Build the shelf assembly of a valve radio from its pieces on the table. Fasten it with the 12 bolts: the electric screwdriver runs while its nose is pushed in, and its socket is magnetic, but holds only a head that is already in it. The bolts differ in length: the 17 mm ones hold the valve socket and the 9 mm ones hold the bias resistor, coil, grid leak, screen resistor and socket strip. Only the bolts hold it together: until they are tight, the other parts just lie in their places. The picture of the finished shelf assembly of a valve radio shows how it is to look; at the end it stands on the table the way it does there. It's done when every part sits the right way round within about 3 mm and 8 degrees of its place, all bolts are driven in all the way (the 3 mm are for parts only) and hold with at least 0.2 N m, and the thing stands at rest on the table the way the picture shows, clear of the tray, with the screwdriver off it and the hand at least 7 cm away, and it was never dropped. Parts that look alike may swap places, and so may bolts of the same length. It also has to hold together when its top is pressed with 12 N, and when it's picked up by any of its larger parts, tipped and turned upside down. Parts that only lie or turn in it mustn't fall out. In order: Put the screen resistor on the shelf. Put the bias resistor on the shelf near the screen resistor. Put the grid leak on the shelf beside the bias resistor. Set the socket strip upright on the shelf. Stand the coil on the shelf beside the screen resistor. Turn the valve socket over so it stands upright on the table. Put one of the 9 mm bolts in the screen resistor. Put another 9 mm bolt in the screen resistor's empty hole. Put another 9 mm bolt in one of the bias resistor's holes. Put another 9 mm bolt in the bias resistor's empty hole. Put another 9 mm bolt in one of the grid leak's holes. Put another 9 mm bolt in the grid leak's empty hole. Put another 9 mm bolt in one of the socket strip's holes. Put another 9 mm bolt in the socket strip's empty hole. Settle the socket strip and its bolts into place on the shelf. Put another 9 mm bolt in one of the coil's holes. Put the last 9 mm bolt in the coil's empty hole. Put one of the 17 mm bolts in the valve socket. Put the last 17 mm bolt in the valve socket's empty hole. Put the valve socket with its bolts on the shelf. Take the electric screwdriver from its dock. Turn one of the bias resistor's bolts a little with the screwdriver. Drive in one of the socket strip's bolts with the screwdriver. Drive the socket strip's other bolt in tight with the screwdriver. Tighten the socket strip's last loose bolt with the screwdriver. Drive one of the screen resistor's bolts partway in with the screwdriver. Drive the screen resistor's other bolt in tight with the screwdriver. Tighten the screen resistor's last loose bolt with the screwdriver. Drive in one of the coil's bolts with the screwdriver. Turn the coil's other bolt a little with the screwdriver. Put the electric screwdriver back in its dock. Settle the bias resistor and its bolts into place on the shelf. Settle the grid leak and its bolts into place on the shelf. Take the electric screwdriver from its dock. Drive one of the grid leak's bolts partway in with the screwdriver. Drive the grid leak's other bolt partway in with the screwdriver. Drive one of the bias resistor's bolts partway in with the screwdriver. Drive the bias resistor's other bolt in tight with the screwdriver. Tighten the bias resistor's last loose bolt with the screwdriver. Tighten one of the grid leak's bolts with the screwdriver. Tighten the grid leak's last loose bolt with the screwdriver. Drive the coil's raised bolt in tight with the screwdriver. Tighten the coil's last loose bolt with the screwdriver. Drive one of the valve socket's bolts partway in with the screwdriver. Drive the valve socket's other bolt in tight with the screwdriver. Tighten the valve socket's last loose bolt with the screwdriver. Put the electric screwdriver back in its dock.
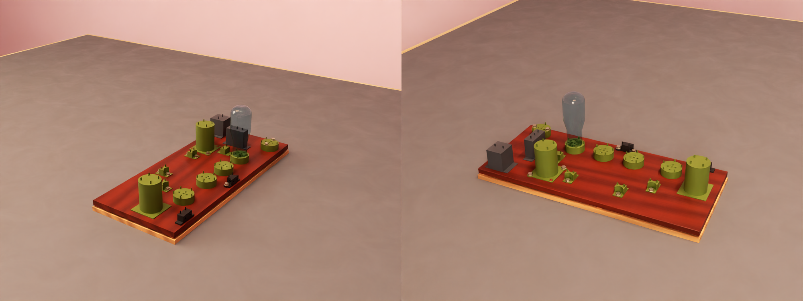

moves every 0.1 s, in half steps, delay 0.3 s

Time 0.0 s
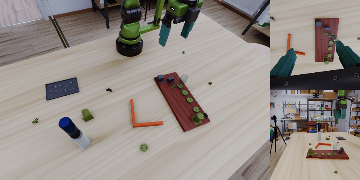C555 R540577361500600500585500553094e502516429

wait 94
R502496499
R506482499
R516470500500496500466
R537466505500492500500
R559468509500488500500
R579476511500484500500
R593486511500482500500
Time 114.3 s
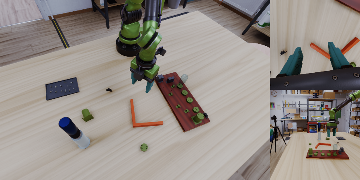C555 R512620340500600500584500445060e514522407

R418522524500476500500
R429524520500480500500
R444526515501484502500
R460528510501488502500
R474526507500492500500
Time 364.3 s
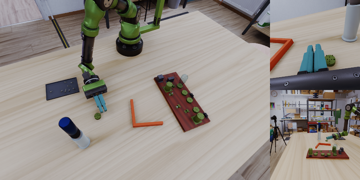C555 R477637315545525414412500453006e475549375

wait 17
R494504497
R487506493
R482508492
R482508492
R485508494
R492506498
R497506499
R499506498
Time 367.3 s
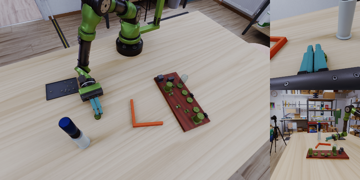C555 R473640313545525414412500453006e472553373

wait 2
R500500500500498500514
R500500500500498500504
R500500500500500500518
R500494500
R500488500
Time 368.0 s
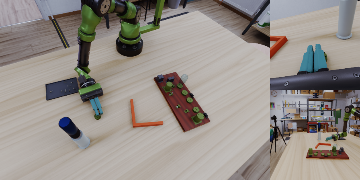C555 R473640313546525415412500453006e472554373

R500490500
hold
hold
hold
hold
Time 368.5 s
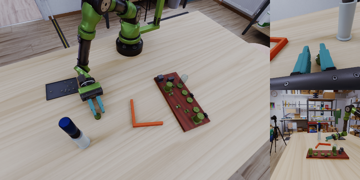C555 R473639313546525415412500453024e473552374

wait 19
R502494499505498502500
R503486501513494507500
R503488501524490514500
R501496502534486520500
R501502502542482527500
R500506504547478531500
R498508505547478536500
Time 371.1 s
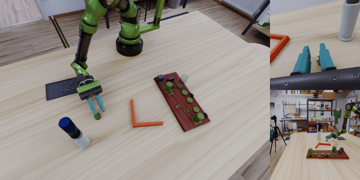C555 R473637313548539421415500448024e477547376

R496508505546478539500
R496508505545480541500
R494508506544480542500
R493508504540478544500
R491506505538478545500
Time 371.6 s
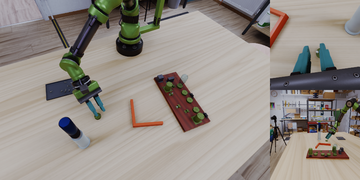C555 R473639315541580457427501432024e492541377

R491504505534482541500
R491504505527484537500
R493506504521486530500
R494508501516490521500
R496510502509494513500
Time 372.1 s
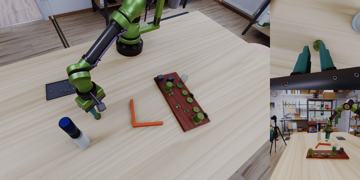C555 R470640316509599494441501419024e508547373

R498510501505496509500
R500508500
hold
hold
hold
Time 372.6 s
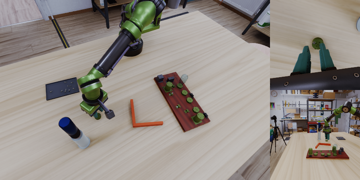C555 R469642316493600505447501415024e515552370

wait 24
R500500500500500500486
hold
hold
hold
hold
hold
hold
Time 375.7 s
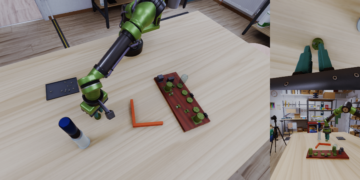C555 R469642316493600505447501415012e515553370

R500502500
R500506500
R501508502
R501506502
R502504499
R500504500500500500496
hold
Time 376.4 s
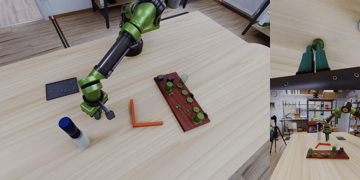C555 R469643316493600505447501415010e515553370

hold
hold
hold
hold
hold
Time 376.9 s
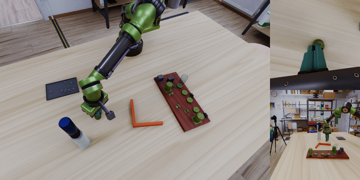C555 R469644316493600505447501415005e515553370

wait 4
Re489490504
hold
R500498500
R502494499
R502486499
R500482500
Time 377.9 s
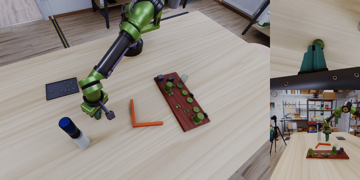C555 R469644316493600505447501415005e514552370

R500484500
hold
hold
hold
hold
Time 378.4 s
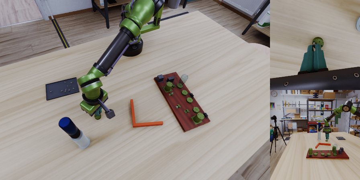C555 R469641316493600505447501415005e514551371

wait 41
R503494501500494500500
R511484503500486500500
R524476503500474500500
R533472502500460500500
R541472505500448500500
R549474507499440498500
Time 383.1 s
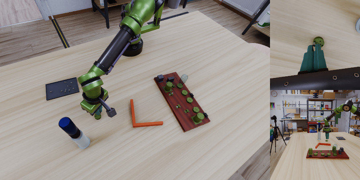C555 R470639317493600505451501413005e514549372

R552476508499436498500
R554480507500434500500
R554484507502432499500
R554486507501434497500
R555488509501434497500
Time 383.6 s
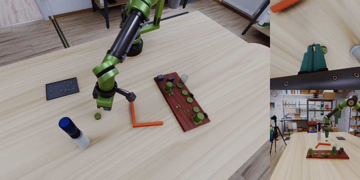C555 R482632318493600500498500400005e517540381

R557490508502434499500
R557494508502434499500
R557496508502434499500
R555496509502434499500
R555496509501434497500
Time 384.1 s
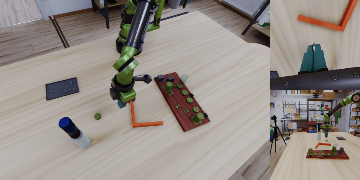C555 R497628320495600497558500419005e517533388

R556496511501434497500
R556498511502434499500
R556502511502432499500
R553502510502434499500
R553502510500434500500
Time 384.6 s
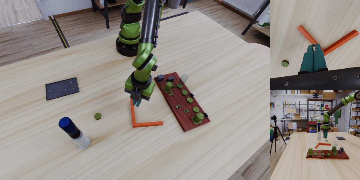C555 R512627322499600495595500469005e516530392

R557500508500434500500
R558500510503434501500
R556502511503434501500
R553504510500432500500
R553504510500432500500
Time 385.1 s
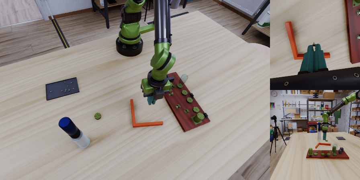C555 R528627325501600496595500531005e516530393

R555506509500434500500
R555508509501434502500
R555510509501434502500
R557512508500434500500
R555514509500434500500
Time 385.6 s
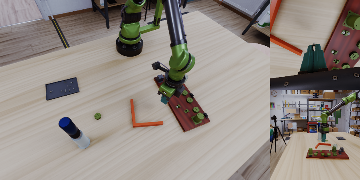C555 R543628327502600499558500581005e518531391

R553518510501434502500
R548520508501440502500
R542520507500448500500
R533518507500460500500
R525518504498470501500
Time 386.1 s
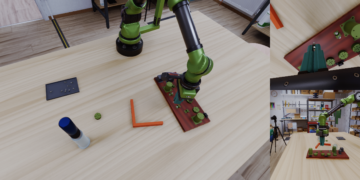C555 R558632330501600501499499600005e522536387

R515516503500480500500
R508514502500488500500
R503510501
hold
hold
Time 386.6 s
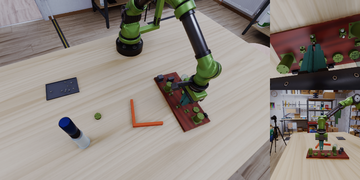C555 R566637331500600501464499593005e525540384

hold
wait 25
R502502499
R502506499498498501500
R500508500
R500508500
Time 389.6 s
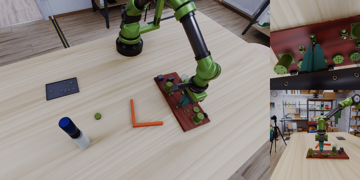C555 R566638331500600501462499593005e525541384

R500508500
R500506500
R500504500
R500504500
R500504500
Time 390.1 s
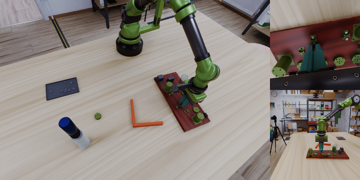C555 R566640331499600500461500592005e526541383

hold
hold
hold
hold
hold
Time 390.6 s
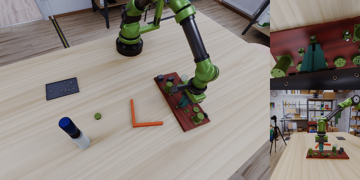C555 R566641331500600500461500592005e526542383

hold
hold
R501502502
R501504502
R500506500
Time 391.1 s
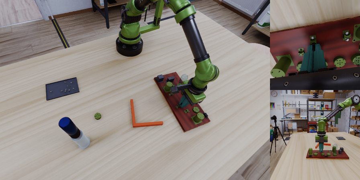C555 R566641331499600500461500592005e526542383

hold
hold
hold
R500500500
hold
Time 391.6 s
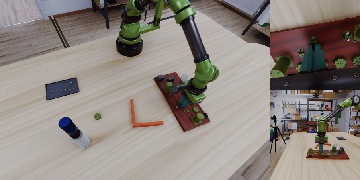C555 R566642331499600500462500592005e526542383

hold
hold
R500498500499500498505
hold
R500500500500500500500
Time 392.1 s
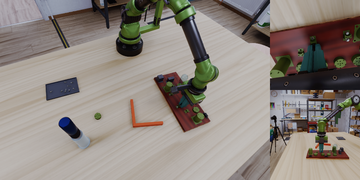C555 R566642331499600500462500592005e526542383

hold
hold
R500496500
R500494500
R500490500
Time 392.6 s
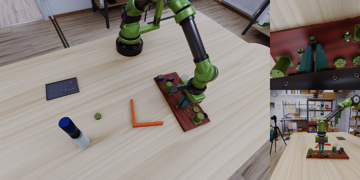C555 R566642331500600500462500592010e526542383

R500488500
R500486500
R500488500
R500492500
hold
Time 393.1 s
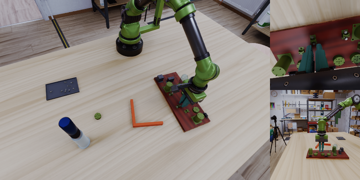C555 R566640331500600500461500592010e526541383

hold
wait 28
R496492497
R491480496500502500516
R476472490500504500500
R455470484499506503500
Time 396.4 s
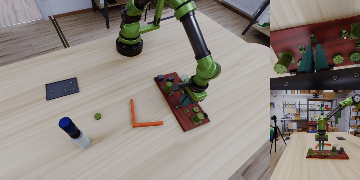C555 R566638331500600500461500592010e525540384

R434472479500510504500
R420474475497512504500
R411480475497512504500
R411484478500512504500
R410486481500514504500
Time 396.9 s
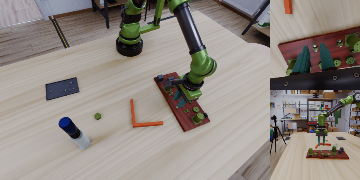C555 R555631327498600499467500594026e521537386

R405490484498514505500
R402492487498514505500
R402492492500514504500
R403494494500514504500
R404494495499514507500
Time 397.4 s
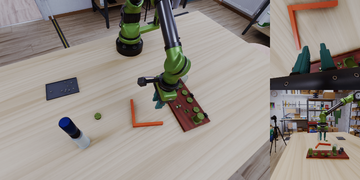C555 R530627322494600498479500598026e512532388

R404498500499514507500
R403500503500514504500
R404502507500514504500
R406502511500514504500
R406502515498516505500
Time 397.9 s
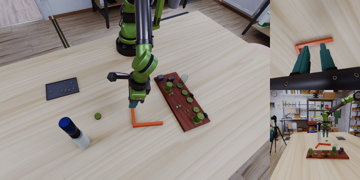C555 R503626321489599499492500600026e504530389

R407502521499516507500
R409502525501514506500
R412502527500514504500
R413506532500514504500
R413510536501514506500
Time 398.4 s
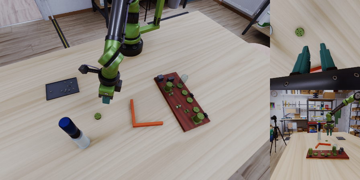C555 R477626326485599501506500600026e496529391

R413514541501514506500
R414518542500514504500
R417524543502514504500
R421532548503514505500
R432534546501512506500
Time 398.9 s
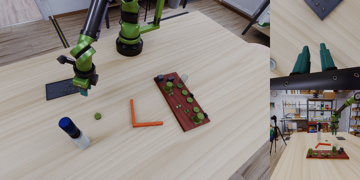C555 R454629335481598504520500598026e490528393

R445536537500510504500
R458534527501508502500
R469530519501506502500
R480522513501504502500
R489518508
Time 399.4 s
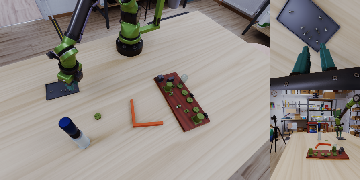C555 R435638347478597507531500595026e483531391

R495510503
hold
hold
hold
R500500500
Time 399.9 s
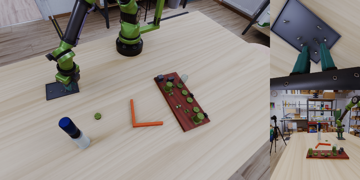C555 R431642349477597508533499594026e480533389

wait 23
R500500500500500500484
hold
hold
hold
hold
hold
hold
R500504500
R499508503
R499510503498500501500
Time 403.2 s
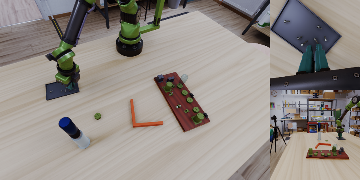C555 R431642349477597508533499594010e480533389

R500510500
R500510500
R500508500500500500490
R500506500
hold
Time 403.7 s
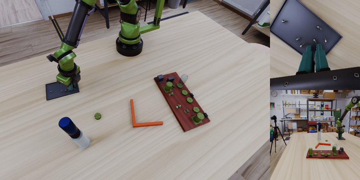C555 R431645349477597508533500594010e479534388

hold
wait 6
Re493500504
hold
hold
hold
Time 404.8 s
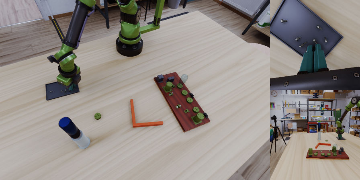C555 R431645349477597508533500594006e479534388

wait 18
R502496499501504502500
R504486498502510504500
R507478496503520505500
R513478495505534509500
R517478493507548512500
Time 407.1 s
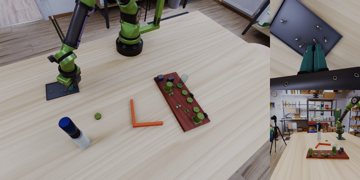C555 R431645349476597509535500594006e479534388

R521480493509556513500
R524482494512562514500
R525486491516564512500
R526488490516566509500
R527490492516566509500
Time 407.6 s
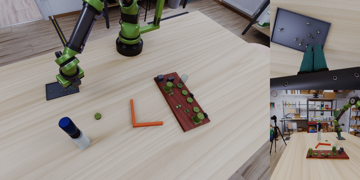C555 R436639348474593525569500572006e486536384

R531490490517564507500
R533492489518564504500
R533494489519564501500
R534498491520564498500
R535498490519566497500
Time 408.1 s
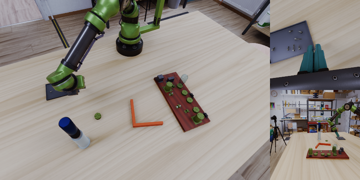C555 R443635345490585551598500519006e489547372

R536496487518566495500
R537496484519566492500
R538496482517564489500
R537496480514564488500
R535496476513566486500
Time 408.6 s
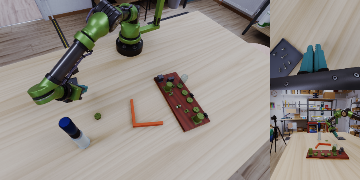C555 R452634341527575561591501459006e481562365

R533498477513566486500
R532498476510566485500e485498506
R531498474508564482500
R530498472506564481500e505484504
R529498470504564482500
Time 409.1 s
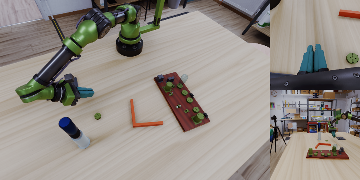C555 R462634336567562541551501414006e472569366

R528498469501566481500e522476502
R526500468499566482500
R523500467497564481500
R523502467495564482500
R521504468493564483500
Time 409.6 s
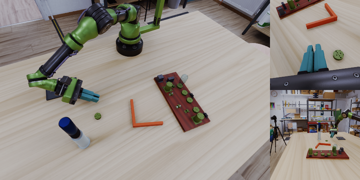C555 R470633328588547493492501400006e474565366

R518504470490562485500
R513506474489554488500
R509508479492546489500e551514488
R506510485493536492500
R503508489494526497500
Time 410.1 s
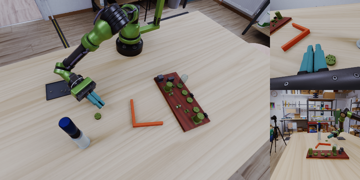C555 R476634319575531441438500422006e487563364

R502508492496516497500
R503508496499508498500
hold
hold
hold
